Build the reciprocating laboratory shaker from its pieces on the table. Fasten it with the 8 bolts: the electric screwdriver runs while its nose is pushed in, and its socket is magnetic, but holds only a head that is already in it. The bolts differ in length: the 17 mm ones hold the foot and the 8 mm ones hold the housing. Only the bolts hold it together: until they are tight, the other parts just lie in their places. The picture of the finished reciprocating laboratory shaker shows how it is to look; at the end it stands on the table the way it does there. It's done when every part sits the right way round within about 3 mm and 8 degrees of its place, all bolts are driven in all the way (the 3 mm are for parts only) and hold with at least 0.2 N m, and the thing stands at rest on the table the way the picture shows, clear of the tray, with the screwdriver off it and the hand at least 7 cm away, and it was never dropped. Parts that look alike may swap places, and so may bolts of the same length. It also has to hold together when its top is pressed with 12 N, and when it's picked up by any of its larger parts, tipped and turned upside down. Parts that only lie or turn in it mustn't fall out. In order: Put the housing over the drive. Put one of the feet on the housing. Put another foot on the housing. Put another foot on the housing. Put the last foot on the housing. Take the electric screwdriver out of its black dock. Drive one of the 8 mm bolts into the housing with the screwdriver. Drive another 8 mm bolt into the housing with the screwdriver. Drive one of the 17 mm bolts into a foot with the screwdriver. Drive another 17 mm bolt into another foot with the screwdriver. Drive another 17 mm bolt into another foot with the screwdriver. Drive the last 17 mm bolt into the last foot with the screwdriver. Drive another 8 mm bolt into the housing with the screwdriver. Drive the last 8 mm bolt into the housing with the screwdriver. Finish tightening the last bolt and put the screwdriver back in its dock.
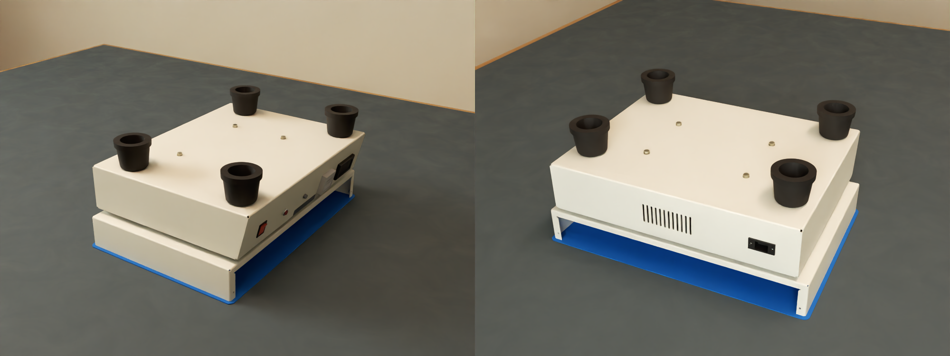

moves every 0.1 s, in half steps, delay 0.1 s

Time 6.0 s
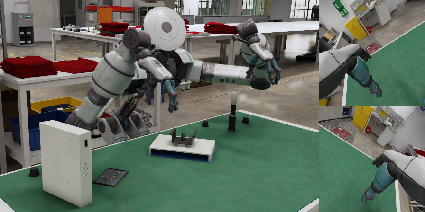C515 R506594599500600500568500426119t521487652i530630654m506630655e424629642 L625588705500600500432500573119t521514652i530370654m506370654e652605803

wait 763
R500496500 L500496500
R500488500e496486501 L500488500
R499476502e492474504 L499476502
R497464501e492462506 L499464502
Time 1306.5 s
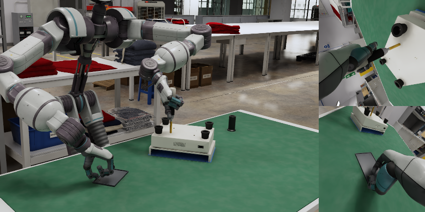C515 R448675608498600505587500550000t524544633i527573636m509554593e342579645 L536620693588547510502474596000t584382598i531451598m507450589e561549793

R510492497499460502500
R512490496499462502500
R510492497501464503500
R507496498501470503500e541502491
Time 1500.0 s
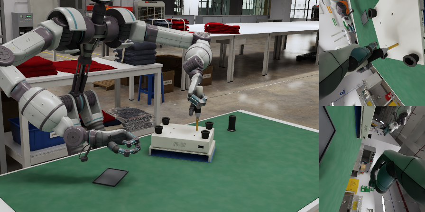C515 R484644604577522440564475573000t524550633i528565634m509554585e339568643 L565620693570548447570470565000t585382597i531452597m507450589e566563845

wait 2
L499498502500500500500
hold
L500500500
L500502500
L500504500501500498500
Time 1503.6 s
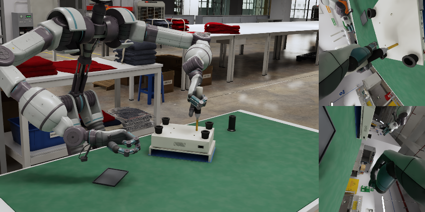C515 R484644604577522440564475573000t524550633i528565634m509554585e339568643 L565621692570548448570469565000t584382597i531452597m507450589e566564845

L502506501
hold
hold
hold
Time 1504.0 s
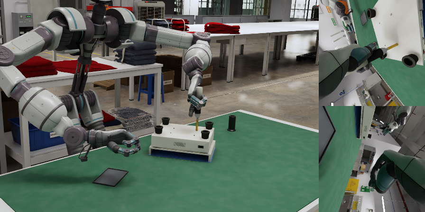C515 R484644604577522440564475573000t524550633i528565634m509554585e339568643 L565621693570548448569469565000t583381597i531453597m507451589e566564845

L501502498i501499493
L501498498
L501496498
L500496500500500500500
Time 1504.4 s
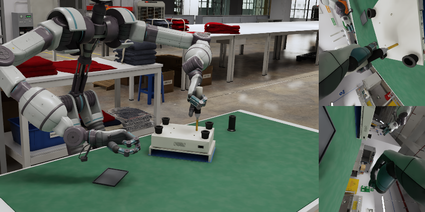C515 R484644604577522440564475573000t524550633i528565634m509554585e339568643 L565621692570548448569469565000t585382597i531452597m507450589e566563845

L500496500
hold
hold
hold
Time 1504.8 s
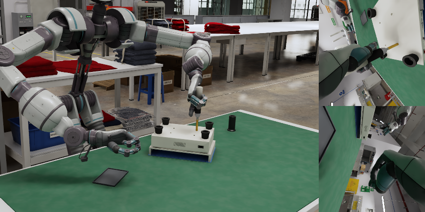C515 R484644603577522440564475573000t524550633i528565634m509554585e339568643 L565621692571548448569469565000t585382597i531452597m507450589e566563845

Lm500498493
hold
hold
hold
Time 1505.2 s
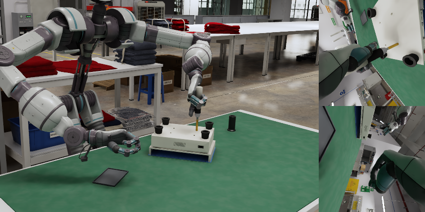C515 R484644603577522440564475573000t524550633i528565634m509554585e339568643 L565621692571548448569469565000t585382597i531452597m507450589e566564845

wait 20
L500498500500500500500
L500500500
L500504500499500497500
L502506501
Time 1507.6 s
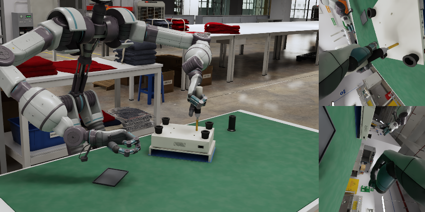C515 R484644604577522440564475573000t524550633i528565634m509554585e339568643 L565621692571547447569469565000t585382597i531452597m507450589e566564845

hold
L504506499
hold
L503508499
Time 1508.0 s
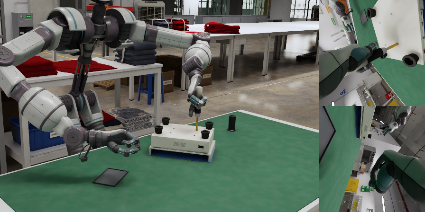C515 R484644604577522440564475573000t524550633i528565634m509554585e339568643 L565621692571547447569469565000t585382597i531452597m507450589e566564845

hold
hold
L502506501
hold
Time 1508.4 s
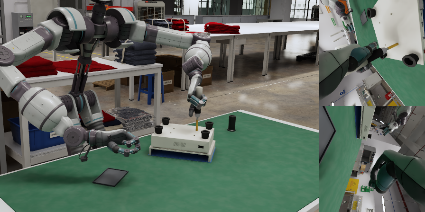C515 R484644604577522440564475573000t524550633i528565634m509554585e339568643 L565621692571548448569469565000t585382597i531452597m507450589e566564845

hold
hold
hold
L502508501
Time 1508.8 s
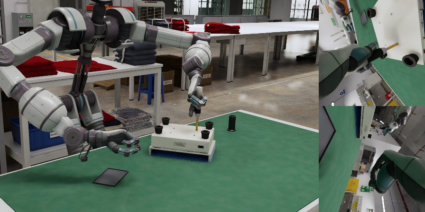C515 R484644604577522440564475573000t524550633i528565634m509554585e339568643 L565621692571547447569469565000t585382597i531452597m507450589e566564845

hold
L502506501
L502502501
L502498501
L500498500500500500500
L500496500
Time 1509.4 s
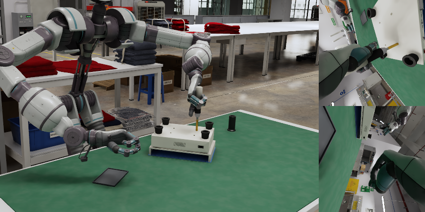C515 R484644604577522440564475573000t524550633i528565634m509554585e339568643 L565621693571548448569469565000t585382597i531452597m507450589e566564845

L500494500
L500494500
hold
hold
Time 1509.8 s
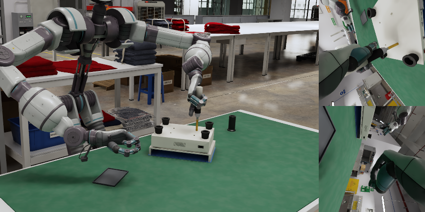C515 R484644603577522440564475573000t524550633i528565634m509554585e339568643 L565620692571547447569469565000t585382597i531452597m507450589e566564845

hold
hold
hold
hold
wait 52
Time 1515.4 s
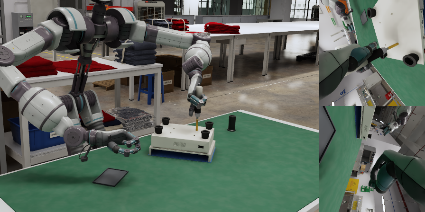C515 R484644604577522440564475573000t524550633i528565634m509554585e339568643 L565620692571547447569469565000t585382597i531452597m507450589e566564845

hold
hold
hold
hold
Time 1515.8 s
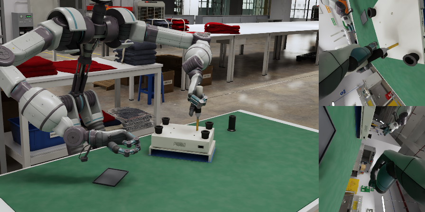C515 R484644604577522440564475573000t524550633i528565634m509554585e339568643 L565620692571547447569469565000t585382597i531452597m507450588e566564845

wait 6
L500498500
L500494500
L500486500
L500478500
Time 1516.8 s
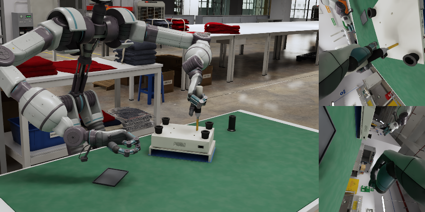C515 R484644604577522440564475573000t524550633i528565634m509554585e339568643 L565619692571547447569469565000t585382597i531452597m507450588e566563845

L499470502
L502464507501498503500
L511464518501494504500
L523472533501492504500
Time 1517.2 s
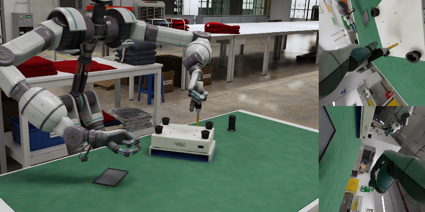C515 R484644603577522440564475573000t524550633i528565634m509554585e339568643 L566612695571548449568470567000t585382597i531452597m507450588e566560847

L535482552500486506500e495484551
L546488569497482508500
L553496581497480508500
L557504587497480508500
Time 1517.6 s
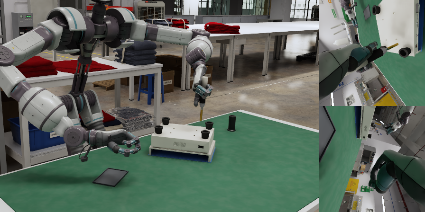C515 R484644604577522440564475573000t524550633i528565634m509554585e340568643 L576611710575550457560474575000t585382597i531452597m507450588e564558860

L561506588498478506500
L562508586500476506500e479492573
L558508585501478504500
L557506581501478504500
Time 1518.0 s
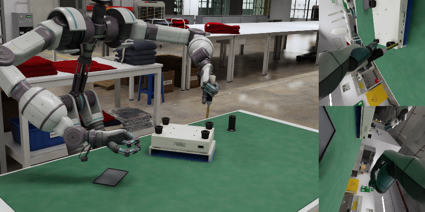C515 R484644604577522440564475573000t524550633i528565634m509554585e340568643 L587612725579552467550477583000t585382597i531452597m507450588e560557875

L555508582501478503500
L555506582501476503500
L557508582502478501500e478488552
L559504581502478501500
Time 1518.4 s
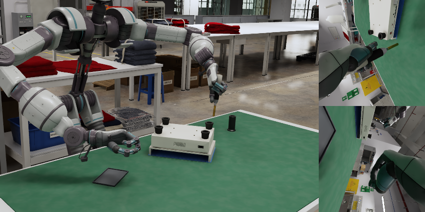C515 R484644604577522440564475573000t524550633i528565634m509554585e340568643 L600615745583553481536477590000t585382597i531452597m507450588e555556887

L561504582504478499500
L559504581504478499500
L558506583505478497500
L558504585505480497500
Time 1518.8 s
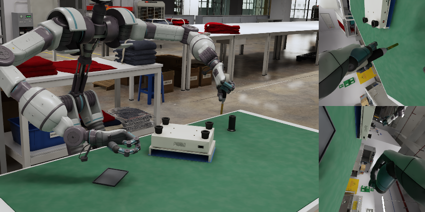C515 R484644604577522440564475573000t524550633i528565634m509554585e339568643 L611616760585552494523474594000t585382597i531452597m507450588e550554895

L558504585505480497500
L556506584506480496500
L548510575506482496500
L545508568506484496500e486488523
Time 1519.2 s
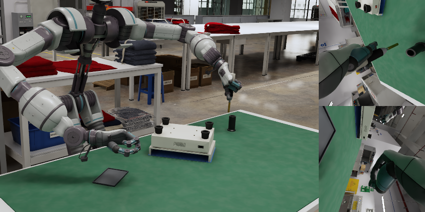C515 R484644604577522440564475573000t524550633i528565634m509554585e339568643 L623617778587550507509470595000t585382597i531452597m507450588e546553902

L533504551503488497500
L524502536503492499500
L511502518
hold
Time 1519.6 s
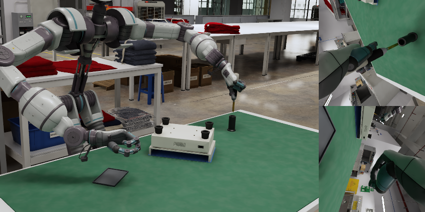C515 R484644604577522440564475573000t524550633i528565634m509554585e339568643 L628618787587548513503468595000t585382597i531452597m507450588e544551905

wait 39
L498500499499500502500
hold
L496504499
L496510499499500502500
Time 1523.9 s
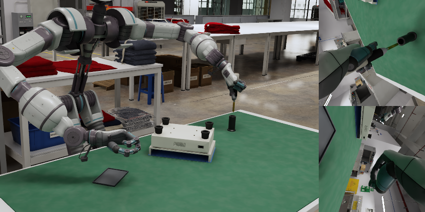C515 R484644604577522440564475573000t524550633i528565634m509554585e339568643 L628619786587548513503468595000t585382597i531452597m507450588e544552905

L497518497
L498526499
L498534499
L498542499499500502500
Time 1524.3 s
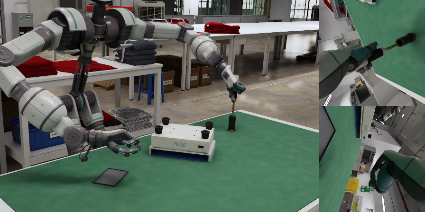C515 R484644604577522440564475573000t524550633i528565634m509554585e339568643 L628623786587548513503469595000t585382597i531452597m507450588e545553904

L496550499
L496558499
L498558499
L498556499
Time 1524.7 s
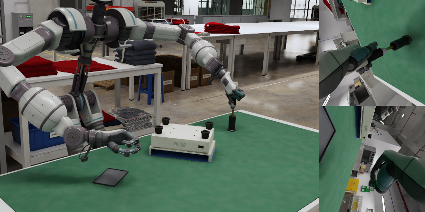C515 R484644604577522440564475573000t524550633i528565634m509554585e339568643 L627634786587548513503469595000t585382597i531452597m507450588e546557902

L498546499
L500536500i500500494m501499495
L500522500i500492506m501494510
L498514499i501473520m500477531e504498495
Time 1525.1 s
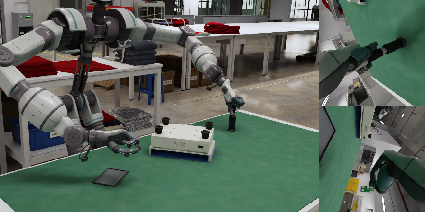C515 R484644604577522440564475573000t524550633i528565634m509554585e339568643 L628643786587548513503469595000t585382597i531452597m507450589e547560900

Li502459526m500460542
L500502500i501468518m499461533
Li501483509m500475515
Li500491504m500489504
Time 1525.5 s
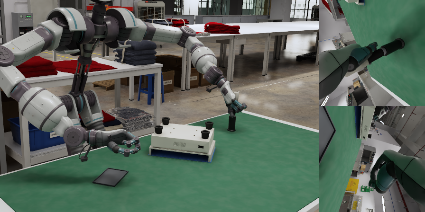C515 R484644603577522440564475573000t524550633i528565634m509554585e339568643 L627644786586549513503469595000t583382599i532412624m507407633e547559899

Li500495502
Lm500498500
hold
hold
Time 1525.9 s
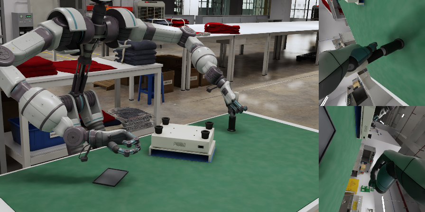C515 R484644604577522440564475573000t524550633i528565634m509554585e339568643 L627644786586549513503469595000t583382599i532407626m507403634e547559899

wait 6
L498498499
L497498497
L492496493
L485494489
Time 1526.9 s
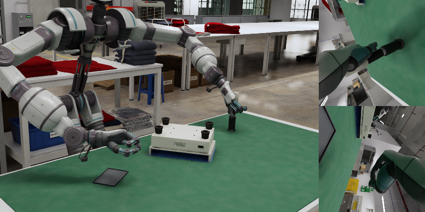C515 R484644604577522440564475573000t524550633i528565634m509554585e339568643 L627644785586549513504469595000t583382599i532407626m507403634e547559899

L474490483
L466488476
L461486472
L461486472
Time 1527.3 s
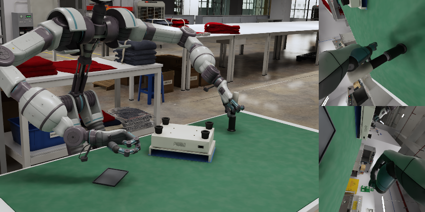C515 R484644604577522440564475573000t524550633i528565634m509554585e339568643 L619641780586549513504469595000t583382599i532407626m507403634e548560898

L466488476
L475492481
L485496489
L493498496
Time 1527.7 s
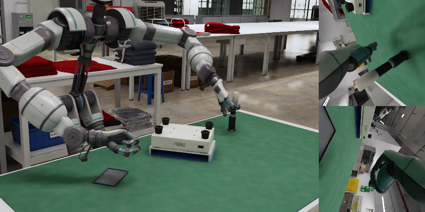C515 R484644604577522440564475573000t524550633i528565634m509554585e339568643 L615640777586549513504469595000t583382599i532407626m507403634e549560897

hold
hold
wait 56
L503500503496500499500
L504498506492500497500
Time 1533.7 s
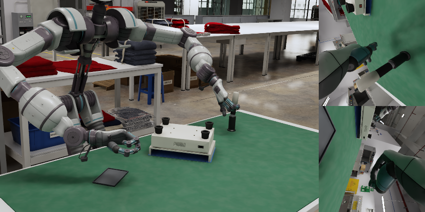C515 R484644604577522440564475573000t524550633i528565634m509554585e339568643 L615640777586549512503470595000t583382599i532407626m507403634e548560897

L510498514485498495500
L516498522479498495500
L523500531475498494500
L528502530475500494500i500504498m500504498
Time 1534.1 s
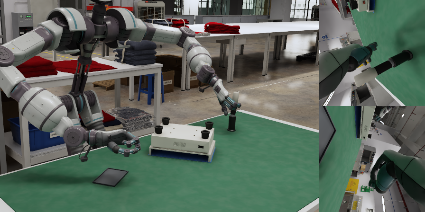C515 R484644604577522440564475573000t524550633i528565634m509554585e339568643 L618639781588547507501483598000t583382599i532407626m507403634e545560902

L532506530483500494500i500513491m500514490
L533512526491500497500i500514490m500515489
L531510521i500512489m500514488
L522510516498500499500i500499501m500512487
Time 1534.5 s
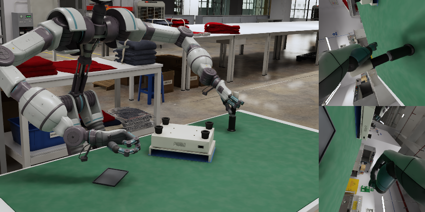C515 R484644604577522440564475573000t524550633i528565634m509554585e339568643 L624641786589546504500491600000t583382599i532422616m507419622e543560905

L514506509m500510487
L509504505m500508486
L505500504m501509486
L502500501m500509485
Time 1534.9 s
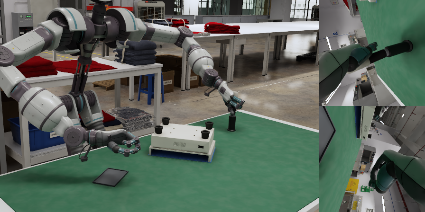C515 R484644604577522440564475573000t524550633i528565634m509554585e339568643 L626642787589545503500492600000t583382599i532418619m507431604e543560905

Lm500508485
Li500503498m501500500
L500498500i500503497m500500499
Li500504497m500500499
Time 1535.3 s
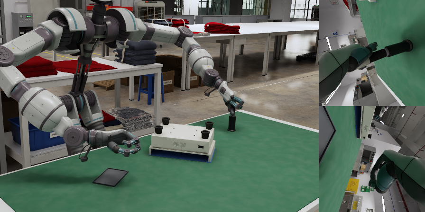C515 R484644604577522440564475573000t524550633i528565634m509554585e339568643 L627642787589545503500492600000t583382599i532420617m507437597e543560905

Li500504496m499500498
Li500505496m500501497
Li500504496
Li500503497m500501496
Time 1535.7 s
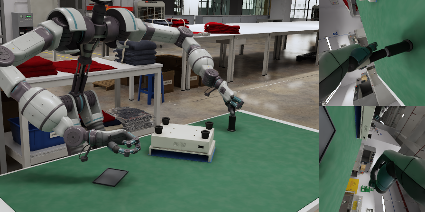C515 R484644604577522440564475573000t524550633i528565634m509554585e339568643 L627642787589545503500492600000t583382599i532425613m507437596e543560905

Li500503497
Li500503497
Li500503497m500501496
Li500502497
